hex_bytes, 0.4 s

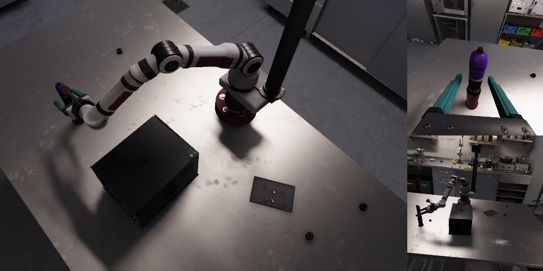R -437 933 651, -63 47 62, 70 -1 72, 62. Camera 1078, 4 88 48, 100 -4 0

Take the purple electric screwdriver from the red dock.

8027F98078008008003A0
